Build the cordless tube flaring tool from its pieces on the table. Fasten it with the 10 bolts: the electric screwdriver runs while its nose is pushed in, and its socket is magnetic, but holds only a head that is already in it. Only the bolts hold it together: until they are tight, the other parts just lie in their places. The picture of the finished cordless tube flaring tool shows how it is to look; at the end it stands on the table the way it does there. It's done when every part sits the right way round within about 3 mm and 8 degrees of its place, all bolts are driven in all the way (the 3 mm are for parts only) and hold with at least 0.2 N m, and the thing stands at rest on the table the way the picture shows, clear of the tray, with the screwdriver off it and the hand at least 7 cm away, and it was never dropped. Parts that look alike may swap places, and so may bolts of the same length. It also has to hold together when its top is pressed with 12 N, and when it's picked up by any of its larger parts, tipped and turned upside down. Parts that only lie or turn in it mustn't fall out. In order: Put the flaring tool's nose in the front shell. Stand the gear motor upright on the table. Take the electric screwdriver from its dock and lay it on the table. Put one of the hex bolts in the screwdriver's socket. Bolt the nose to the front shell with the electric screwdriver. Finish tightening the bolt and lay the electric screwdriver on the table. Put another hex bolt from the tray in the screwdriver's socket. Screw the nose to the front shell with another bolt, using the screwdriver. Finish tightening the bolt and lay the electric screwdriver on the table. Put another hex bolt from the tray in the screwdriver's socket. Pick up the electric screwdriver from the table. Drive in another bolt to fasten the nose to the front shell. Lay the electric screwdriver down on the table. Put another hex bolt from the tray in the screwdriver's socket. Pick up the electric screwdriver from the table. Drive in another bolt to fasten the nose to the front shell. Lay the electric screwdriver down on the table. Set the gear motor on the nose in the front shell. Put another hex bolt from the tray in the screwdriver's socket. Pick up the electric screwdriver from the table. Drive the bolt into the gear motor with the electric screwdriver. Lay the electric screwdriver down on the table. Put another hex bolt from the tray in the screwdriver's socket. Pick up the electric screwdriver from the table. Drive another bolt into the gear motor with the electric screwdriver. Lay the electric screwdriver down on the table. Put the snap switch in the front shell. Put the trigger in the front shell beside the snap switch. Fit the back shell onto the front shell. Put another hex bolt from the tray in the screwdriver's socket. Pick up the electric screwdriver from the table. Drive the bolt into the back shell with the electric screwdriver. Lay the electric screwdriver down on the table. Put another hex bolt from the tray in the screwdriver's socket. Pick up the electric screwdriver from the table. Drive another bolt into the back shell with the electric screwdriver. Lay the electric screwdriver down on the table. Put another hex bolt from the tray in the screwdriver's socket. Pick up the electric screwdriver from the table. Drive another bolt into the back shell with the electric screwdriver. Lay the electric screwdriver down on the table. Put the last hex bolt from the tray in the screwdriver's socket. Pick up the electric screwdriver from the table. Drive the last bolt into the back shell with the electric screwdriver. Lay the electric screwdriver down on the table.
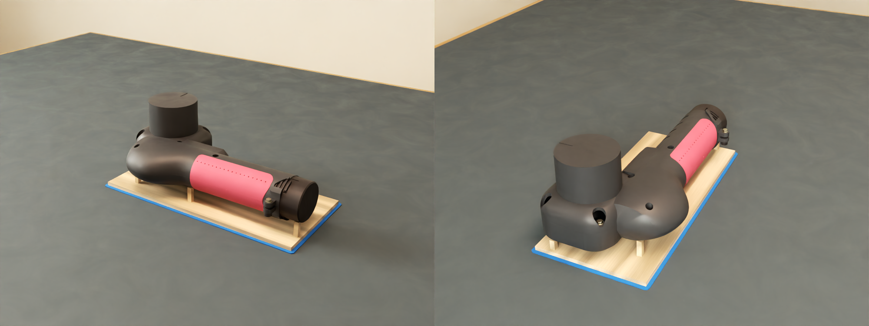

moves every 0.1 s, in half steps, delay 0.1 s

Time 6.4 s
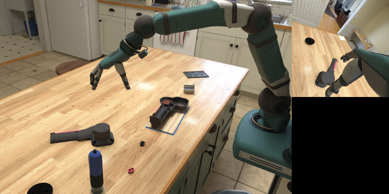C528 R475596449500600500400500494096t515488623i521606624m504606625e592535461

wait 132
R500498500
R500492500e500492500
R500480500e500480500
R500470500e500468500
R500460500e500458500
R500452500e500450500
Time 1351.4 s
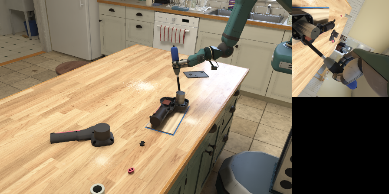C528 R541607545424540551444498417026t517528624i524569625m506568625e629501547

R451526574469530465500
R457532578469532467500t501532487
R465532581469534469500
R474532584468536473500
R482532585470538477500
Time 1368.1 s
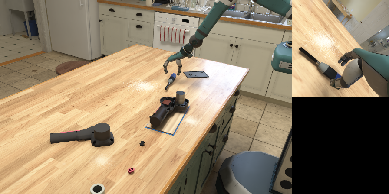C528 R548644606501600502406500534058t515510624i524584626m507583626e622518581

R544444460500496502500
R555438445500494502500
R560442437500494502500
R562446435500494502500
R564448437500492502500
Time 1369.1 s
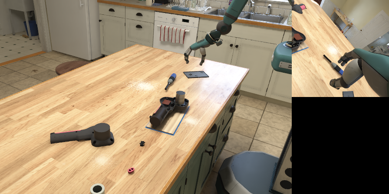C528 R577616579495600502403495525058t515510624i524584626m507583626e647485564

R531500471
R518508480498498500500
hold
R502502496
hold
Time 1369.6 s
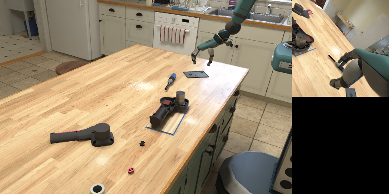C528 R582616574494600501403494523058t515510624i524584626m507583626e649484563

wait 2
B500500499
R500500504 B500500496
R501500510500502500500 B499500489
R504500518500504500500 B499500481
R508500525500506500500 B498500474
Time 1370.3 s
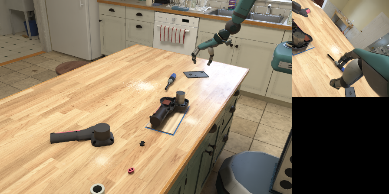C528 R584616579495600501404494527058t515510624i524584626m507583626e650484565

R509500529500506500500 B498500467
R509500529500506500500 B497500460
R510498527500506500500 B497500454
R512500527500506500500 B497500448
R514500525500506500500 B496500442
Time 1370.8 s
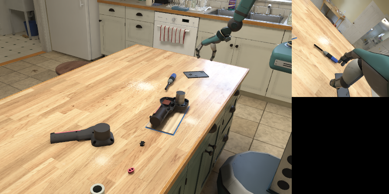C528 R593616599495600502410494544058t515510624i524584626m507583626e654484572

R514500525500506500500 B496500436
R514498523500506500500 B496500431
R514500521500506500500 B495500427
R513500517 B495500424
R513500513500504500500 B495500420
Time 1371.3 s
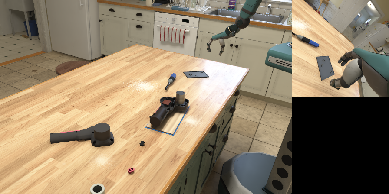C528 R615616629496600504427495568058t515510624i524584626m507583626e665484584

R513500511500504500500 B495500417
R513500511500504500500 B494500414
R511498509 B494500412
R509500507500502500500 B494500411
R508500505 B494500411
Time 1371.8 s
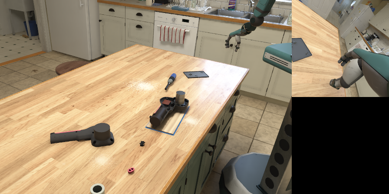C528 R650615652498600505453495588058t515510624i524584626m507583626e682484593

R506500503 B494500411
R504500500500500500500 B494500411
B494500412
R498500500 B494500413
R496500500 B494500416
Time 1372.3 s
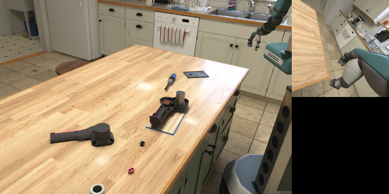C528 R689616662500600505484495599058t515510624i524584626m507583626e701484597

R492498499500498500500 B495500419
R488500499500496500500 B495500423
R486500499 B495500428
R484500499500496500500 B495500432
R482498500500496500500 B496500437
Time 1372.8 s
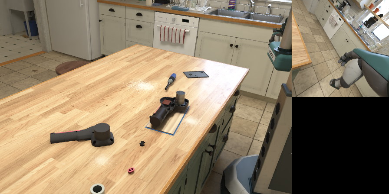C528 R722616661501600505510495599058t515510624i524584626m507583626e717484594

R480500502500496500500 B496500442
R478500504500494500500 B496500449
R476500504500494500500 B497500456
R474500504500494500500 B497500462
R473500506500494500500 B498500469
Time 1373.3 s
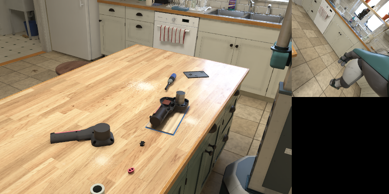C528 R739616656502600505523495597058t515510624i524584626m507583626e726484590

R471500505500494500500 B498500475
R471500507500494500500 B499500483
R471500507500494500500 B499500490
R469500507500494500500
R471500507500494500500 B496500500
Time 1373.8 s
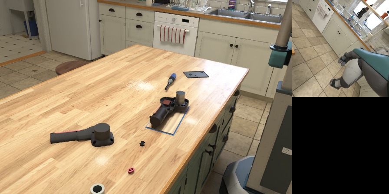C528 R740616655501600505524495597058t515510624i524584626m507583626e727484589

R477500506500494500500 B492500501
R486498501 B487500500
R492498499 B482500499
R498500500 B477500499
R500500498 B472500499
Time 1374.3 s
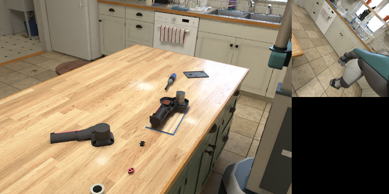C528 R733616651501600505521495598058t515510624i524584626m507583626e723484585

B468500498
B463500498
R502498500 B459500498
B454500499
B451500499
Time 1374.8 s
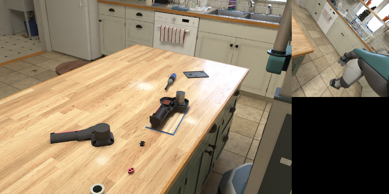C528 R723616633501600505521495598058t515510624i524584626m507583626e712484566

R498500498 B447500499
B443500499
B439500499
B437500499
B434500499
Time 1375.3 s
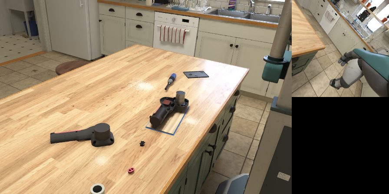C528 R710616610501600505521495598058t515510624i524584626m507583626e701484546

R500500502 B431500499
B429500499
B427500500
R500500500 B425500500
B424500499
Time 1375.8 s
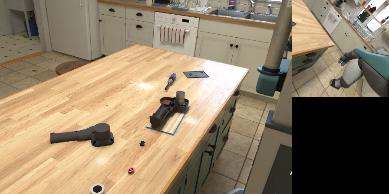C528 R692616578501600505522495598058t515510624i524584626m507583626e683484515

B423500499
B422500499
B421500499
B420500499
B421500500
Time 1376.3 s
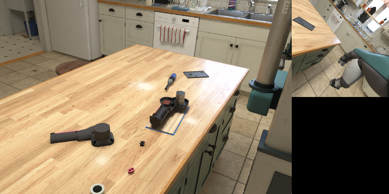C528 R671616544501600505522495597058t515510624i524584626m507583626e662484481

B422500500
B422500499
B423500499
B424500499
B426500499
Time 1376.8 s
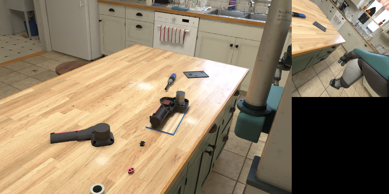C528 R649616505501600505522495597058t515510624i524584626m507583626e638484439

B428500499
B431500499
B433500500
B436500500
B438500500
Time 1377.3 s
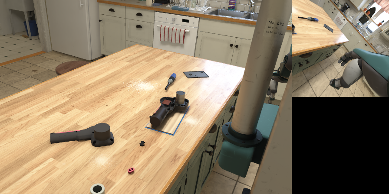C528 R631616475501600505522495597058t515510624i524584626m507583626e619484408

B442500499
B446500499
B450500499
B453500500
B457500500
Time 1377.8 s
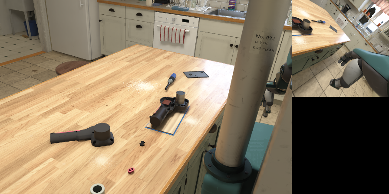C528 R618616453501600505523495597058t515510624i524584626m507583626e608484389

B462500500
B466500499
B471500499
B476500500
B480500500
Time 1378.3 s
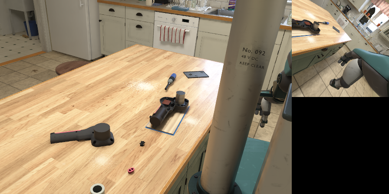C528 R609615437501600505523495597058t515510624i524584626m507583626e598484372

B485500500
B490500500
R498500502
hold
hold
